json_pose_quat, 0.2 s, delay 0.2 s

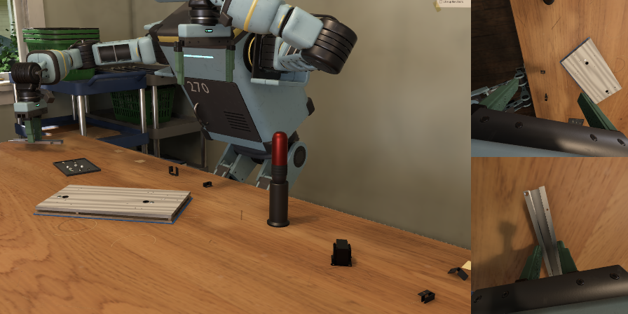R 504 -419 44, 0 3 -100, 84 54 2, 29. L 400 300 282, 0 0 -100, 94 -34 0, 110. Base. Camera 1190 1173 409, -69 -68 -26, -70 71 0
{"right": {"position": [0.504, -0.419, 0.044], "rotation": [0.007, -0.480, -0.877, -0.016], "gripper": 0.029}, "left": {"position": [0.400, 0.300, 0.282], "rotation": [0.001, 0.819, 0.575, -0.001], "gripper": 0.110}, "base": [0.000, 0.000, 0.000]}

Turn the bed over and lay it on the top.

{"right": {"position": [0.500, -0.331, 0.076], "rotation": [0.098, -0.521, -0.834, -0.152], "gripper": 0.001}, "left": {"position": [0.403, 0.293, 0.278], "rotation": [0.016, 0.816, 0.578, -0.012], "gripper": 0.100}}
